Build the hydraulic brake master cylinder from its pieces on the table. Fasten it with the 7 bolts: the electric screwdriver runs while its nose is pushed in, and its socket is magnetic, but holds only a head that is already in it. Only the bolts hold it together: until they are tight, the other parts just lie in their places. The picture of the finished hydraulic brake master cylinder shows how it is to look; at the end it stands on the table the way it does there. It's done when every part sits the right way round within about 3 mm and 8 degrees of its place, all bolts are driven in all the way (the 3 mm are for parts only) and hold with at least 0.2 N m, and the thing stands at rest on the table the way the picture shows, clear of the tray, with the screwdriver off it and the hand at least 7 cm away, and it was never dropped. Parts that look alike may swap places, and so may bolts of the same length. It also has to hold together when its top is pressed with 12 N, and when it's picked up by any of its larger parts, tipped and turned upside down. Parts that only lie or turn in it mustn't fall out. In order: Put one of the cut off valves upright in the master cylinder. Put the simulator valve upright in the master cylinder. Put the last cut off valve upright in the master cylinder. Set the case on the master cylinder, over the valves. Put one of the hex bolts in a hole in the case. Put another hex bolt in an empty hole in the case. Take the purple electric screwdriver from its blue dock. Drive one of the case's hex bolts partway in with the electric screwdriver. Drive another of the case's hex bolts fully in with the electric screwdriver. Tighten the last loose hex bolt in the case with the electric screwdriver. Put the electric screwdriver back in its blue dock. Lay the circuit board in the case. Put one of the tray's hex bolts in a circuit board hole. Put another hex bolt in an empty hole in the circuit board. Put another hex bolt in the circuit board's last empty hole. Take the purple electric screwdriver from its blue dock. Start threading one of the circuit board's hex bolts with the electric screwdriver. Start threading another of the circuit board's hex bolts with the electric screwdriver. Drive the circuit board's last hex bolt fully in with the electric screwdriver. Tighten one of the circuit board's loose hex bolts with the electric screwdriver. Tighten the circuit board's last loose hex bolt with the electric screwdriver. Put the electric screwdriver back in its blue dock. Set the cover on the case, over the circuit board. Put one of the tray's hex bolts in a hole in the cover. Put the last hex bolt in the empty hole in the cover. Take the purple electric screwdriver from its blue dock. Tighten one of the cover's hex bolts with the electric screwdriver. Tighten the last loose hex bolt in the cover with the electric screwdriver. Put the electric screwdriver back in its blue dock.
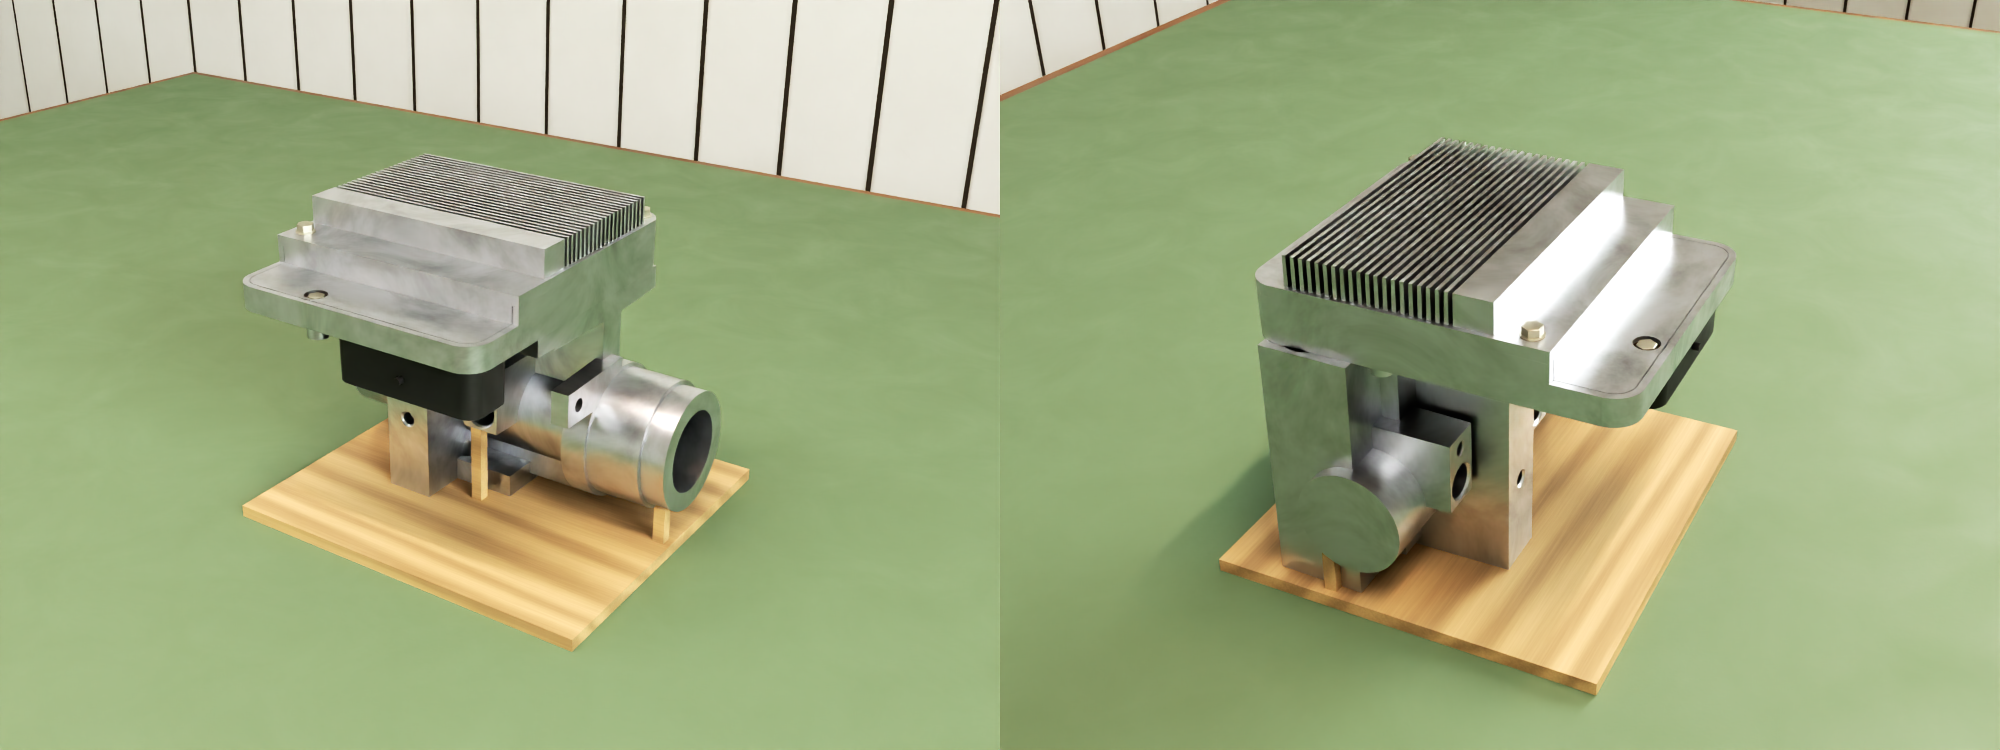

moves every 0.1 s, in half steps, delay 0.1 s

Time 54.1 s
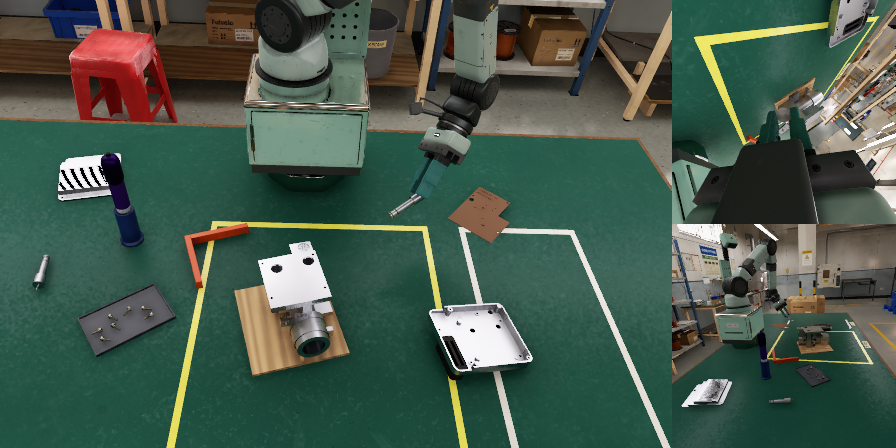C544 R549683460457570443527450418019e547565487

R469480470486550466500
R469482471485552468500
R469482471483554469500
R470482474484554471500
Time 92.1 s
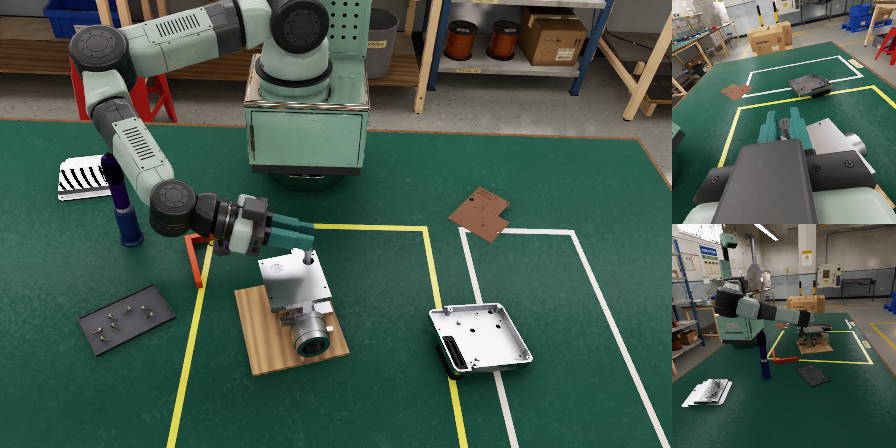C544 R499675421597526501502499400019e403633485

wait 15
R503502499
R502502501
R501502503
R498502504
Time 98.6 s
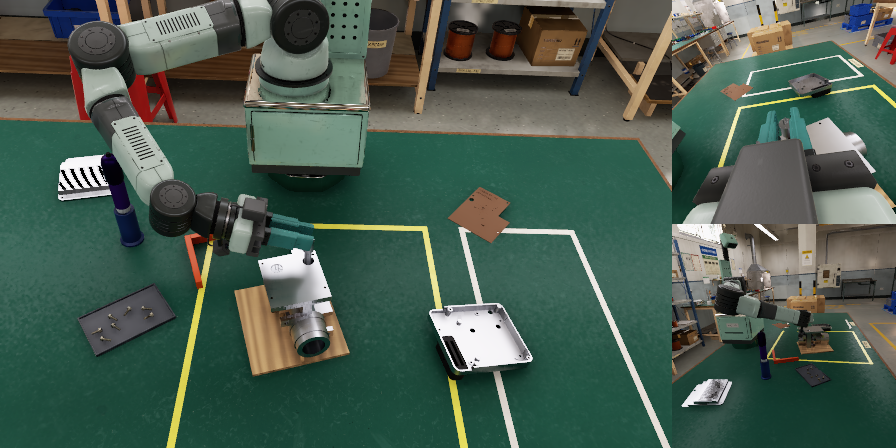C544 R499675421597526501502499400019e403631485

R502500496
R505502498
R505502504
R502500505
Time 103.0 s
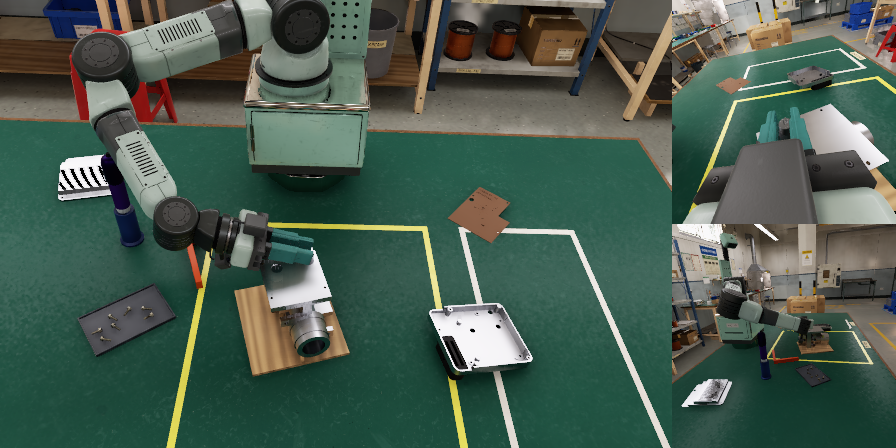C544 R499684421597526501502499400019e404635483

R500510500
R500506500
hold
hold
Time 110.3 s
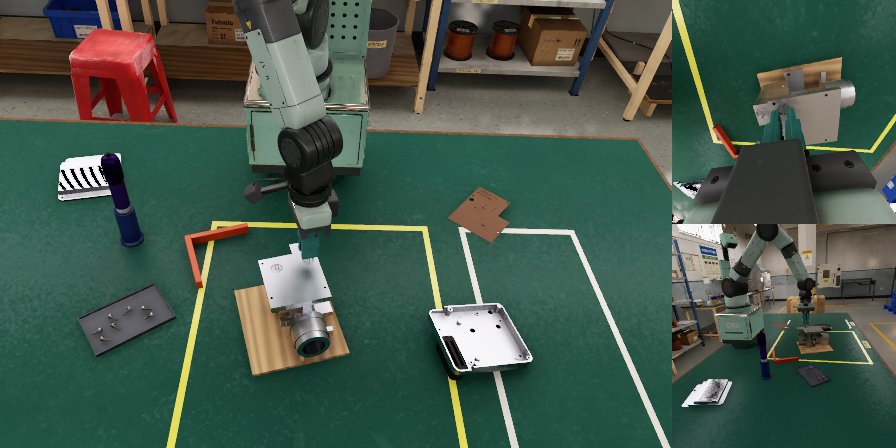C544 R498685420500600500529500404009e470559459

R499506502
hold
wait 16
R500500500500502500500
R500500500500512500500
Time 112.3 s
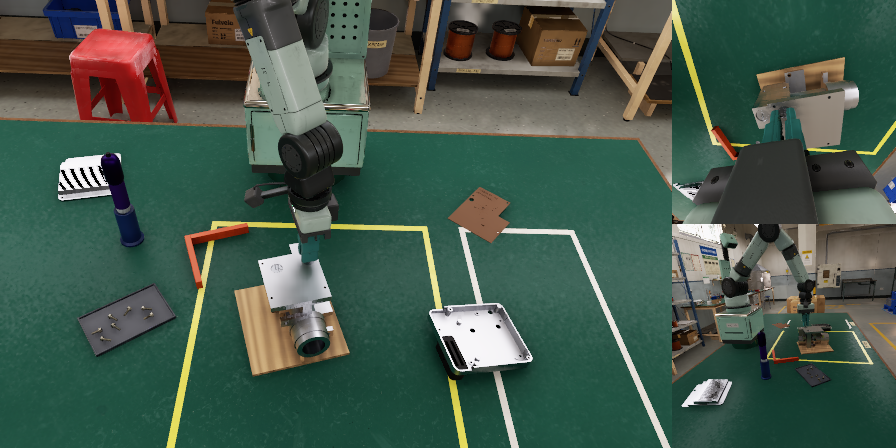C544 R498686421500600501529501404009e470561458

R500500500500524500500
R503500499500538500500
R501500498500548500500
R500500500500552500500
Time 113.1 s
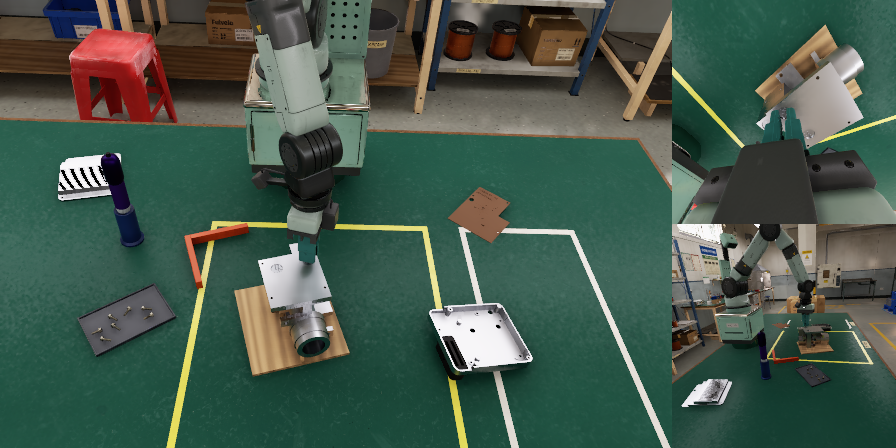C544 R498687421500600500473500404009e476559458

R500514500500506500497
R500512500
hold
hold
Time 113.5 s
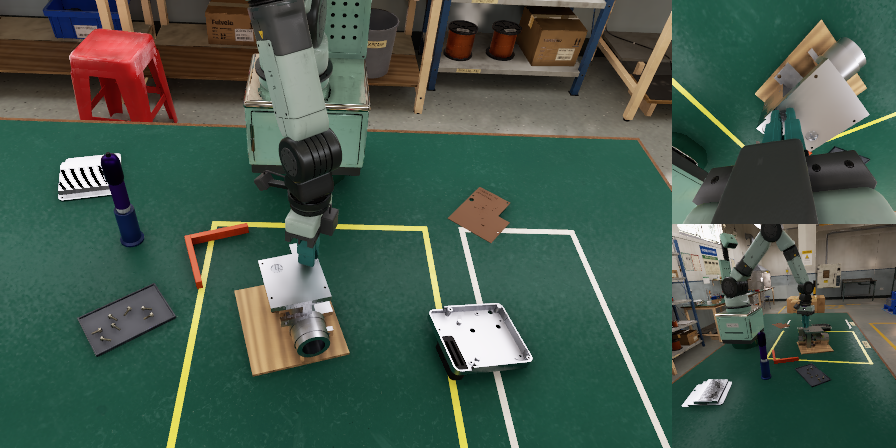C544 R498689421500600500468501405003e478560457

R500498500500498500497
hold
R500500500500500500500
hold
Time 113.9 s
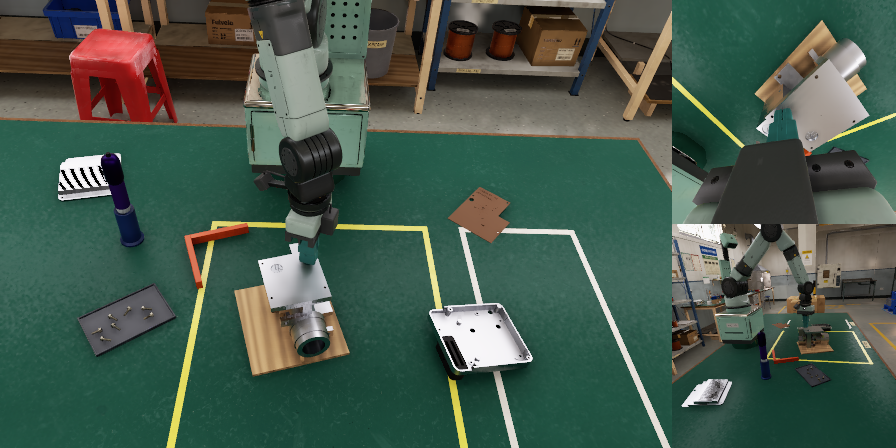C544 R498689421500600500469501405000e478560457

R500500500500498500500
R500498500500486500500
R500498500500472500500
R500500500500460500500
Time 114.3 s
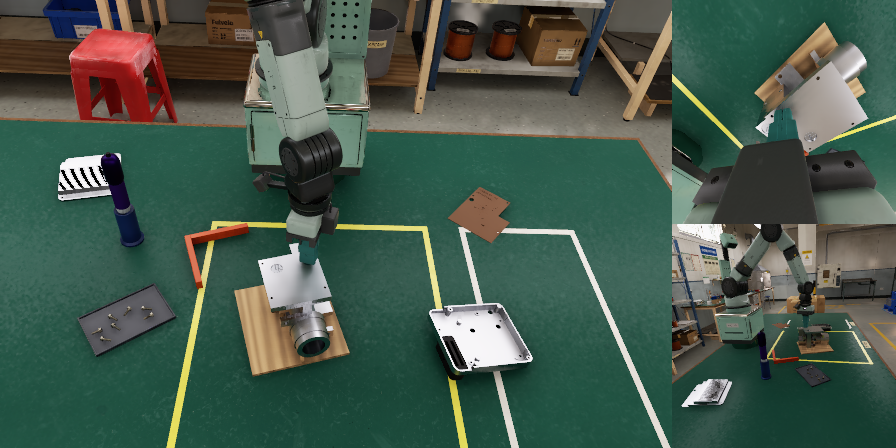C544 R498689421500600500476500403000e477560457

R498500499500452500500
R498500499500446500500
R500500500500450500500
R500500500500462500500
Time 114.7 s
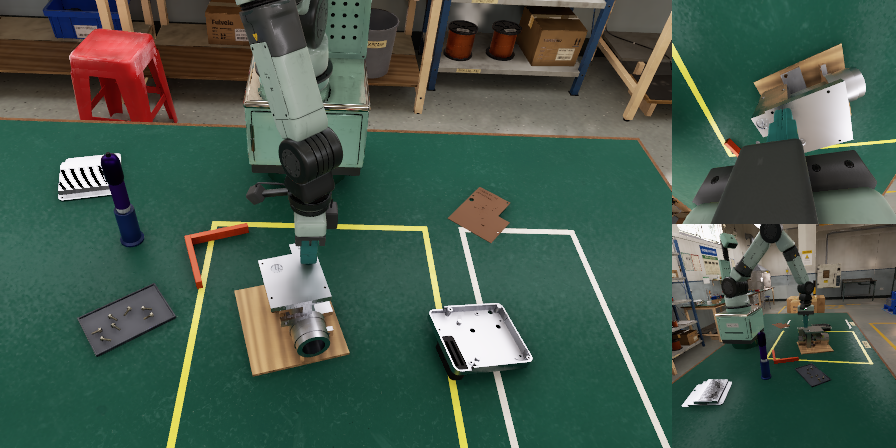C544 R498689421500600500512500401000e474561456

R500498500500472500500
R500498500500486500500
R500500500500496500514
R500500500500500500512
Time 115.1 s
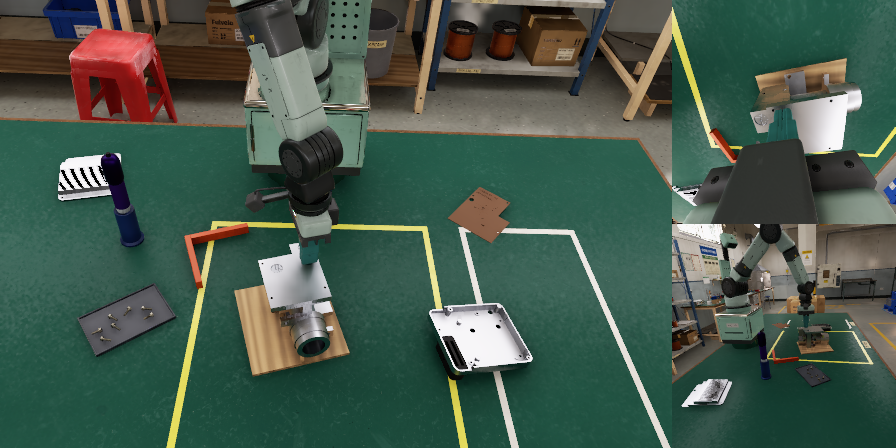C544 R498689421500600500529500404000e471562456

hold
hold
hold
hold
R500496500
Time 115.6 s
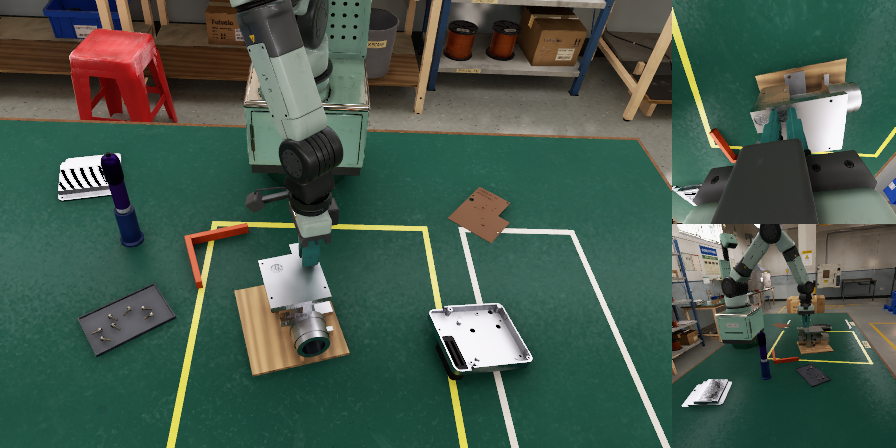C544 R498689420500600500529500404012e471562456

R500484500
R500476500
R500484500
hold
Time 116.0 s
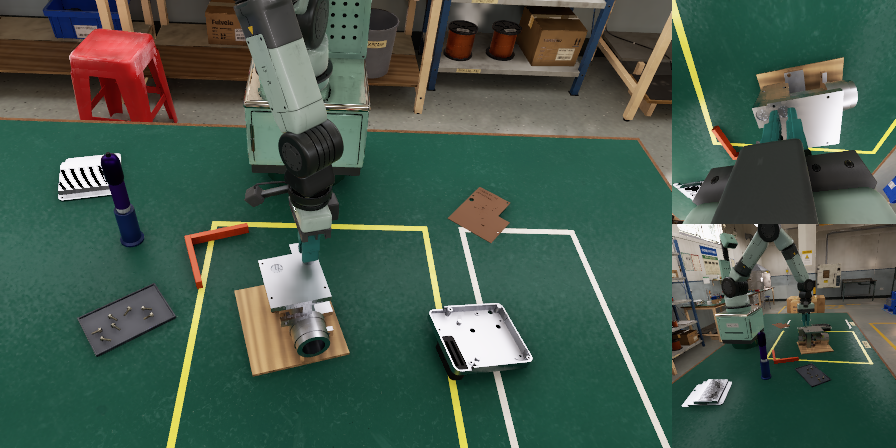C544 R498685420500600500529500404012e471560458

hold
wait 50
R500498500500500500503
R493488497500500500503
R482472492500500500495
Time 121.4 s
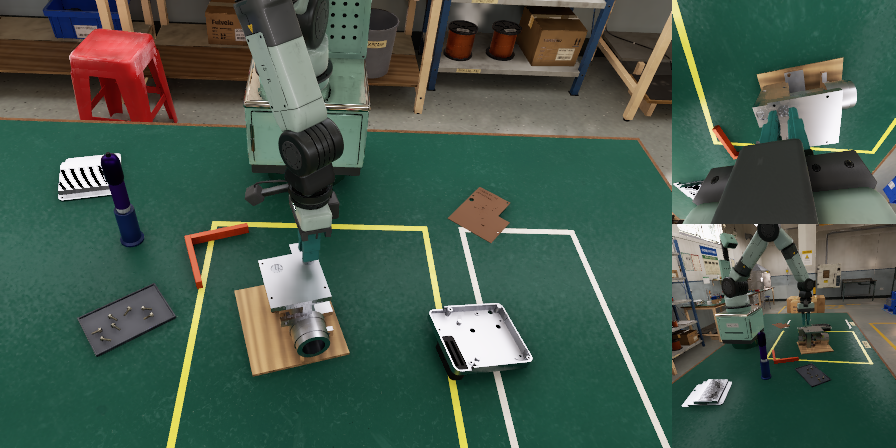C544 R498685421500600501529501404015e470560458

R461470485
R440480479
R440500479
R461520485
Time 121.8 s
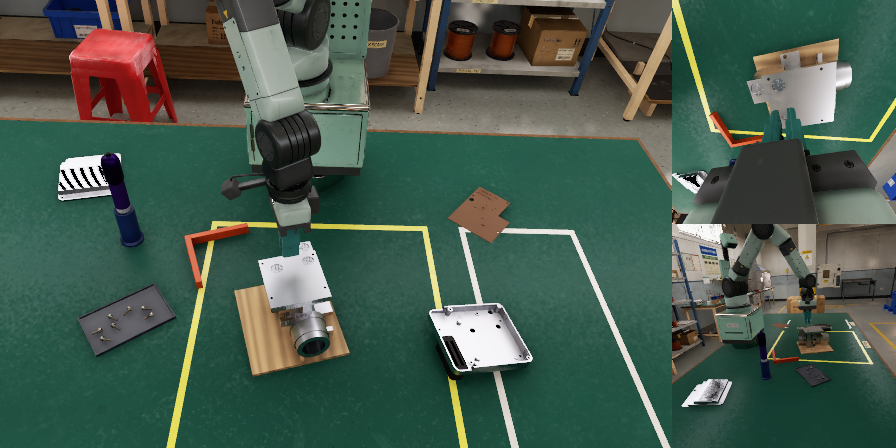C544 R488680417500600500528500404010e464558462

R480530491
R495528496
R500520500
hold
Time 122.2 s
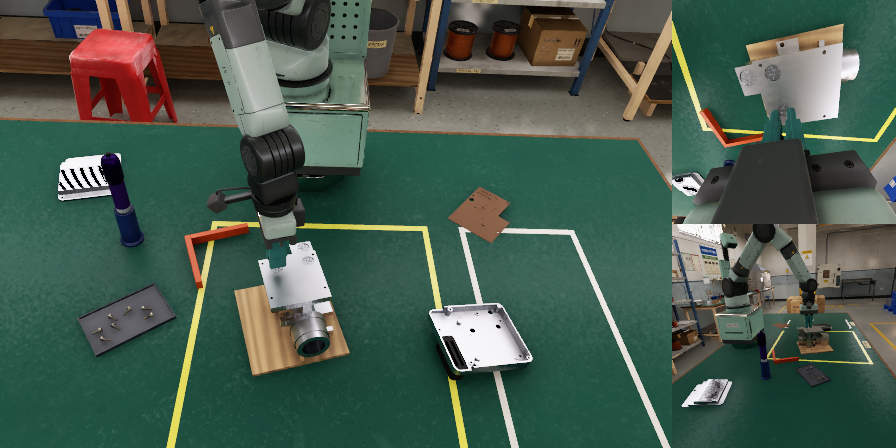C544 R484686415500600501529501404010e461562459

hold
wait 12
R500506500
R499514502
R501516503500500500497
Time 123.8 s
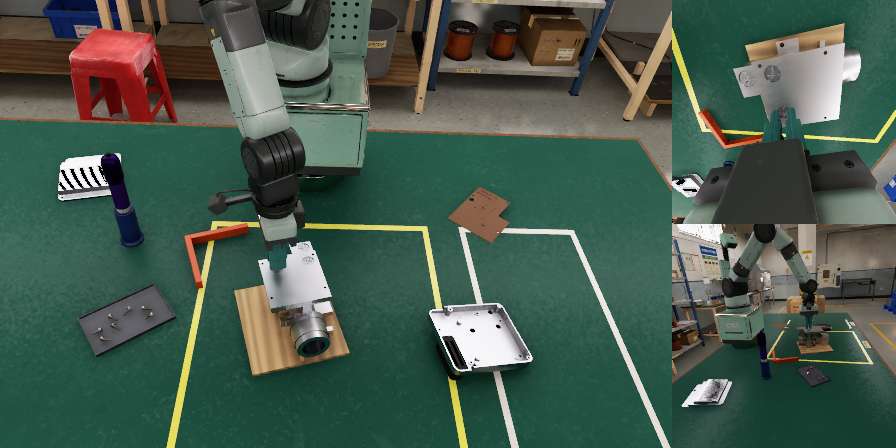C544 R484686415500600500529500404010e462563459

R502508501500500500508
hold
R500500500500500500497
R500500500500500500497
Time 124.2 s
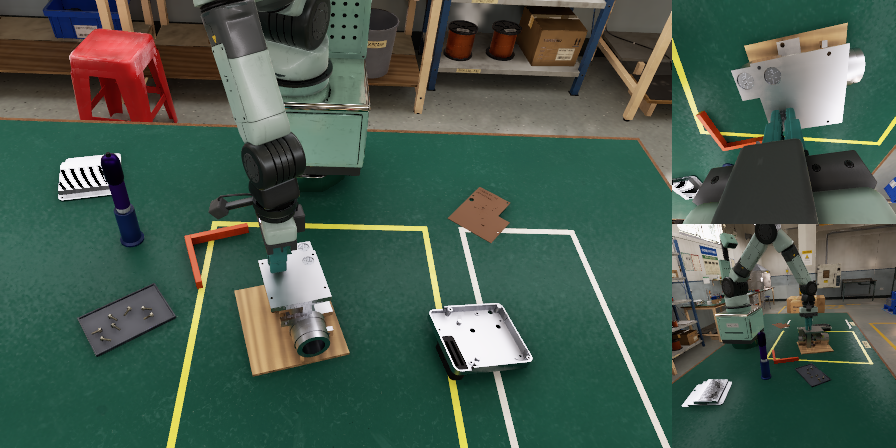C544 R484688416500600500529500404008e462564457

hold
hold
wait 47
R500500500500500500511
hold
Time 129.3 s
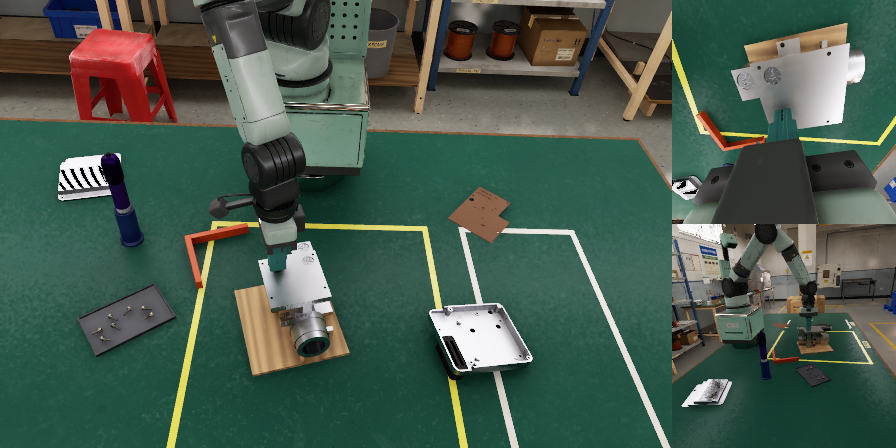C544 R484688416500600500529500404001e462564457

hold
hold
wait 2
R500494500
R500482500
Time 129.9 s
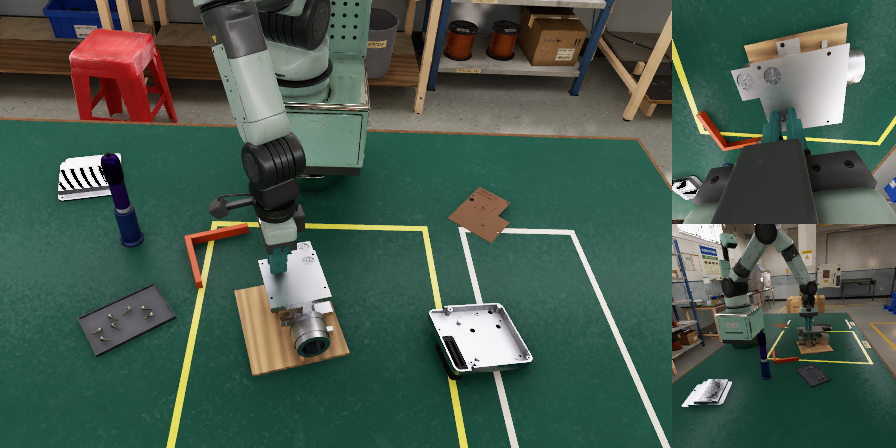C544 R484688416500600500529500404012e462564457

R500478500
hold
hold
hold
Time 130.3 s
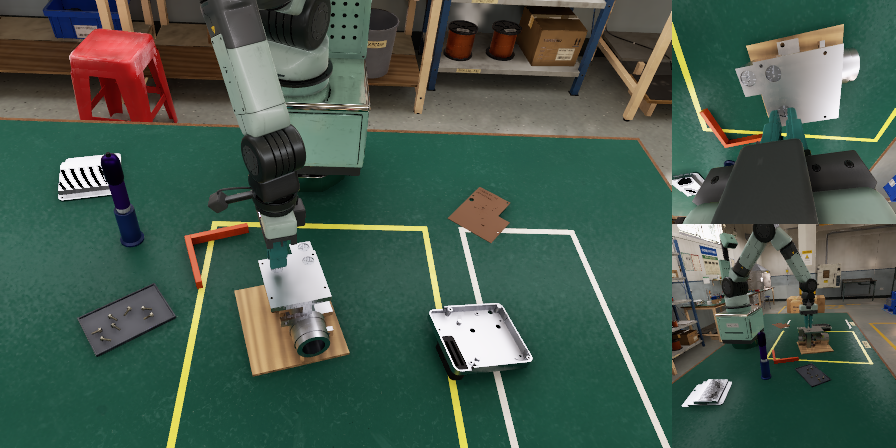C544 R484685416500600500529500404012e462562459

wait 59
R503496499
R513484499
R531472498499500502500
R561472500498500504500e539486501
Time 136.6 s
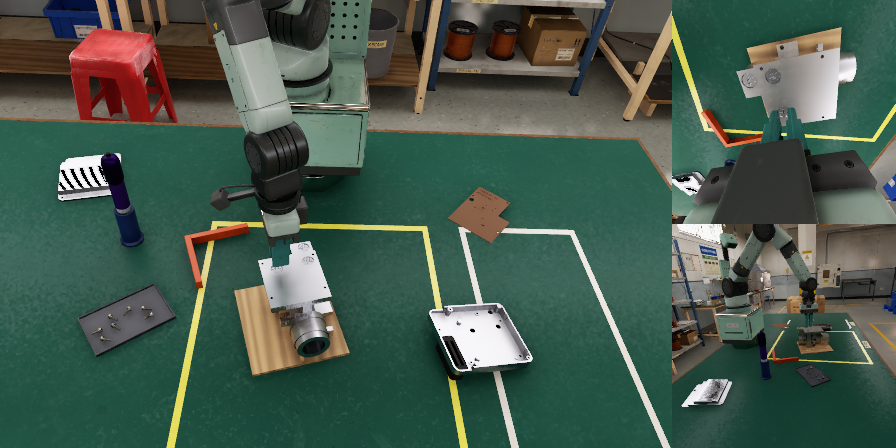C544 R486683415500600500529500404012e462561460

R585478499499502506504
R598488498499502508500
R598498500498502510500
R600504499497502507500
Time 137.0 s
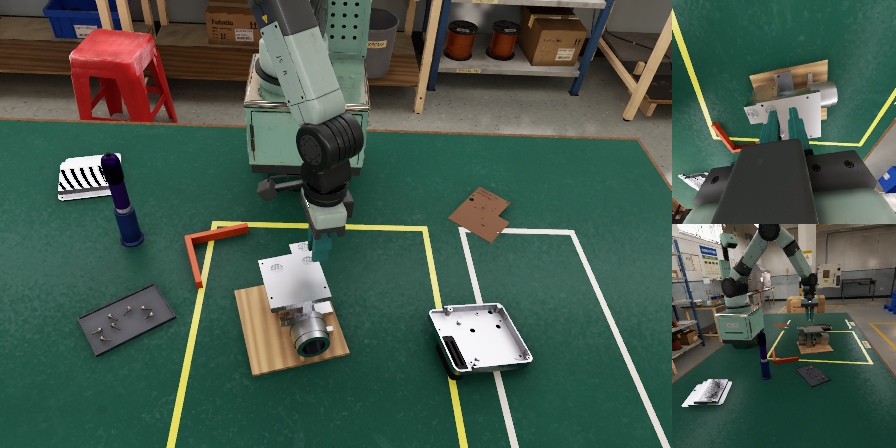C544 R505679415494600499528501404016e474559459

R598506498497502507500
R598506498499500508500
R598508498499500508500
R600514499497502507500
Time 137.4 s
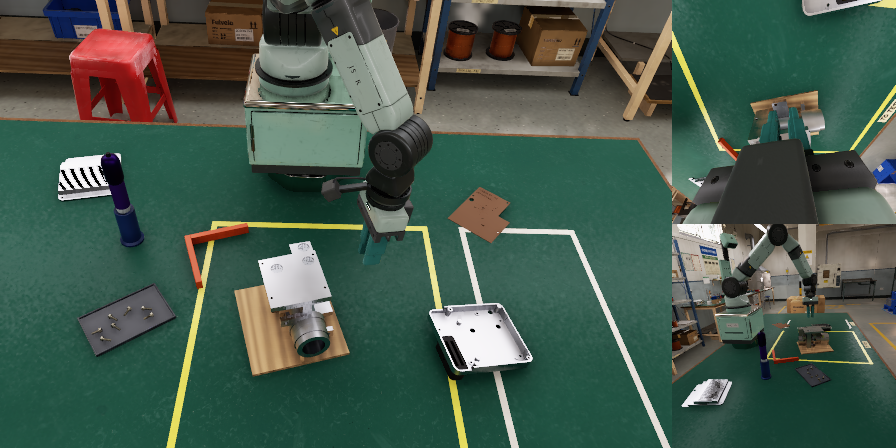C544 R527680415488599498527501404016e491562455

R598518498497502507500
R599524497498500506500
R597530496498500504500
R594538494498502504500
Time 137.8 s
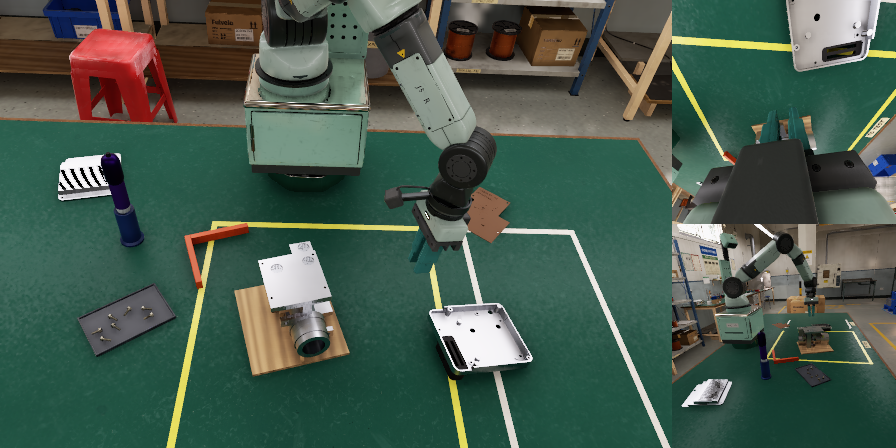C544 R548685415483599496526501403016e508569452

R597546498498500504500e570568484
R588556498
R576562500
R550564500
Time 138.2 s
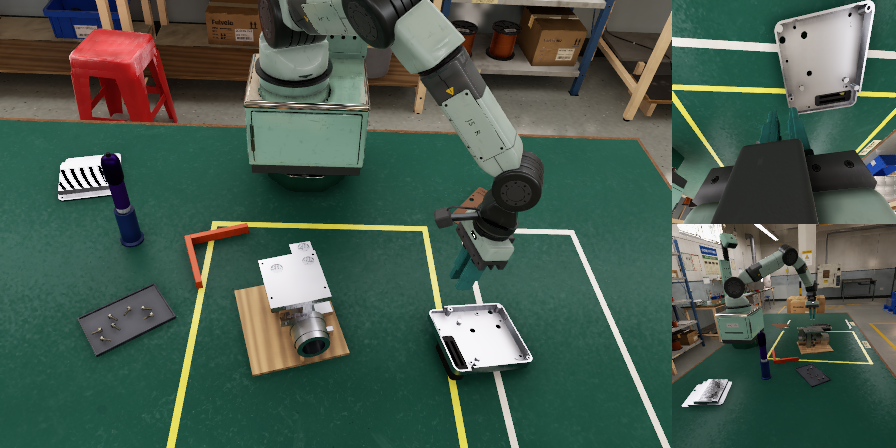C544 R567695414481598496525501403016e523584449

R523560497
R504546495
R496532498
R496516500
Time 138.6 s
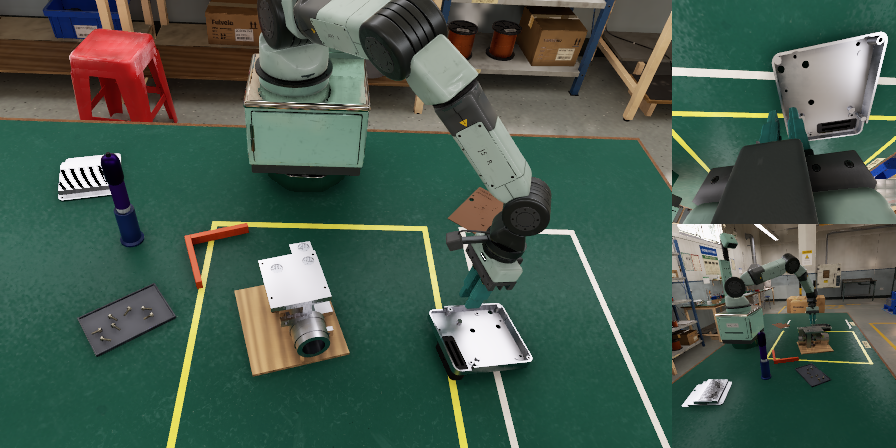C544 R572707414481598496525501403016e530595447

hold
hold
hold
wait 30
R500504500
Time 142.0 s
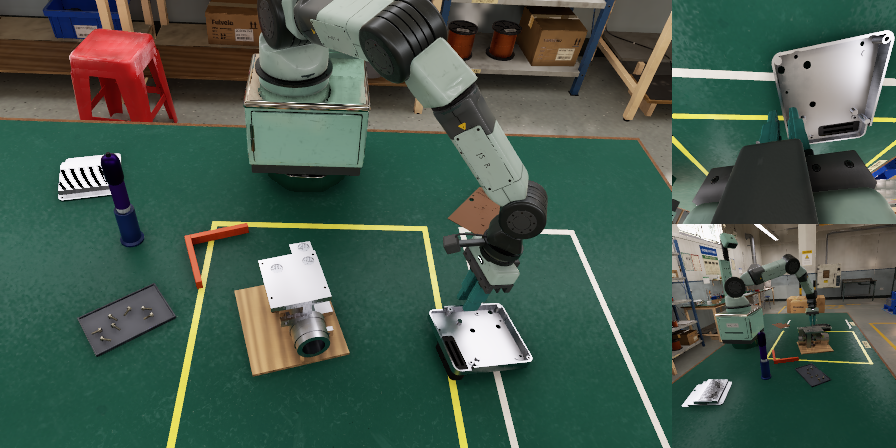C544 R572708414481598496526500403016e530596447

R498512499
R498518499
R498522499
R499518497
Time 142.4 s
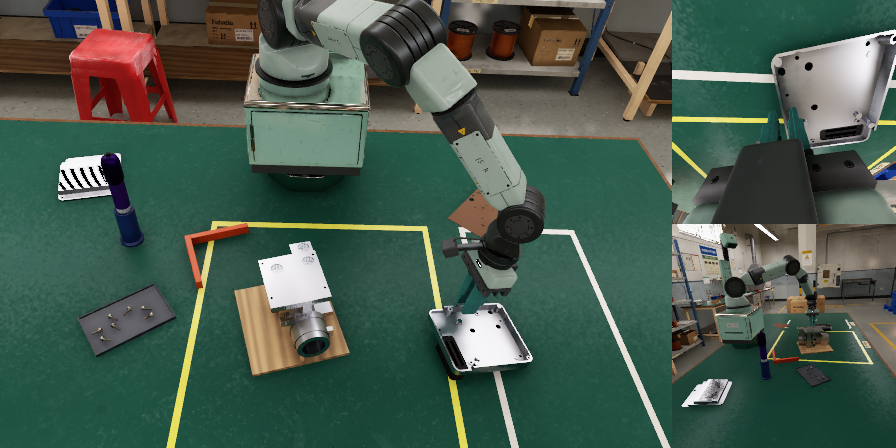C544 R571711414481598496526501403016e530598447

R501510498
hold
hold
R500500500500500500484
hold
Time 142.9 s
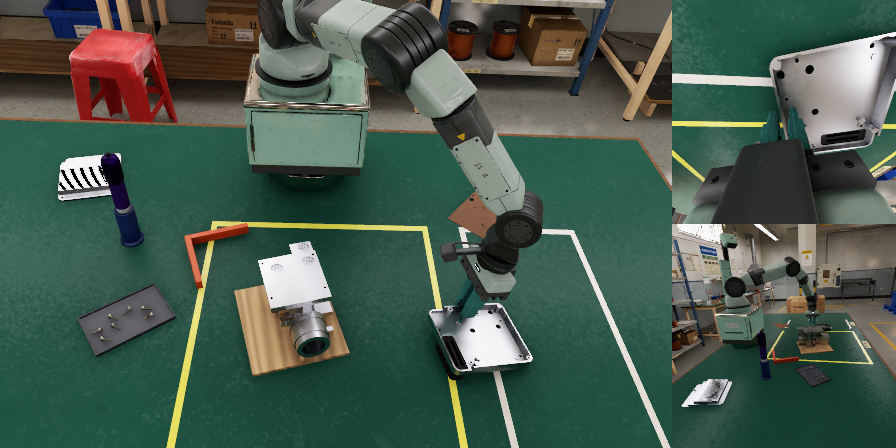C544 R571713413481598496526500403016e531600446

hold
R500500500
hold
hold
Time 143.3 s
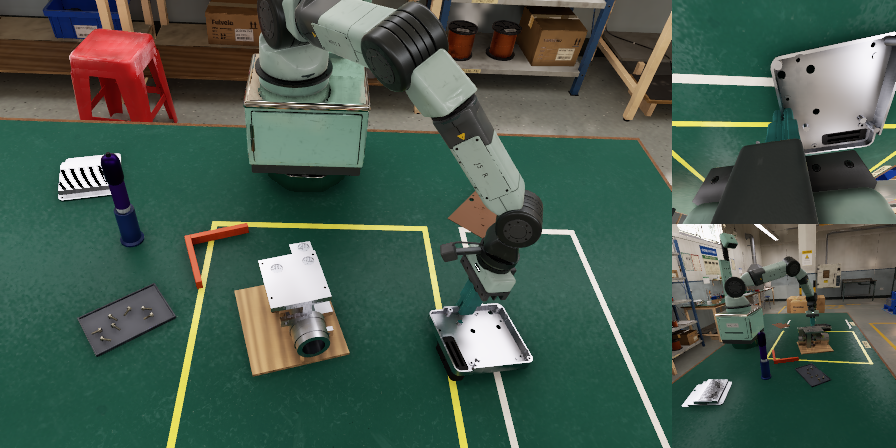C544 R571713413481598495525500403003e531599446

hold
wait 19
R500494500
R500484500
R498466499
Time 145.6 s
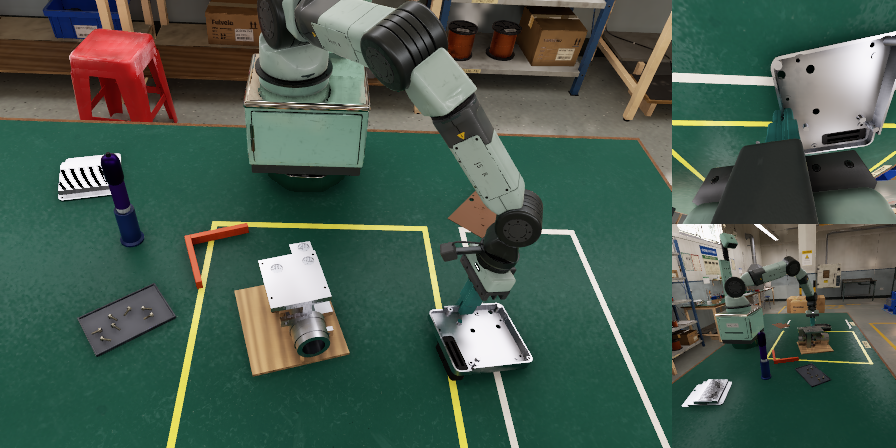C544 R571712414481598496526501403003e531599446

R496444500498500499500
R481428503
R457420508499500497500
R435424509500500496500
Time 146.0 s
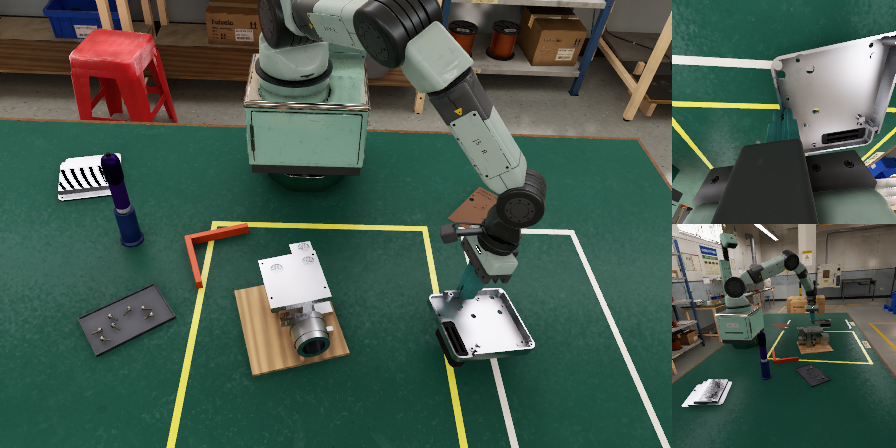C544 R568700414482598496526500403003e528591448

R420438514500500496500
R409448514502500494500
R407456510502500494500
R400460510501500494500
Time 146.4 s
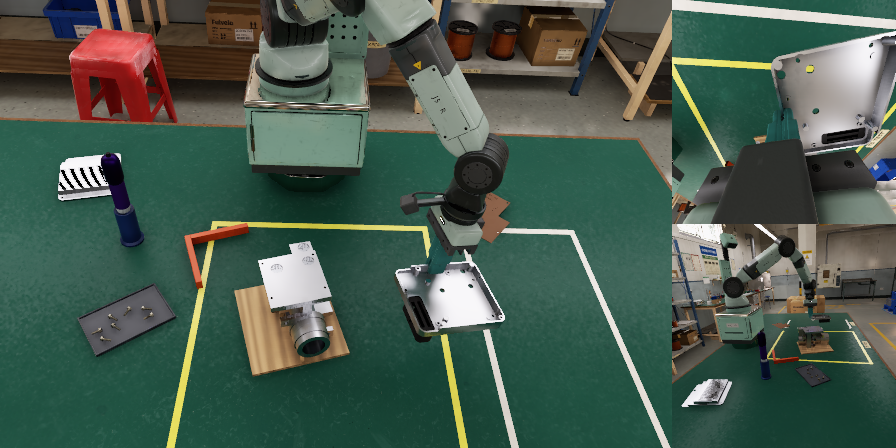C544 R551687417486599497526500403003e513573451

R401466514501498494500e415450521
R402472515502498494500
R398474515502500494500
R394476514501500494500
